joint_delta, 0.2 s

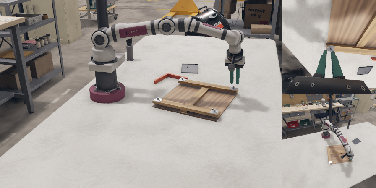R joints -5 73 32 -2 84 -105, 584 137 838, 5 36 -93, -98 18 2, 14. Camera 624 -1317 1419, -30 86 -41, 95 31 -4

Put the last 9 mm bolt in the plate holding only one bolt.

R477487504481538603499
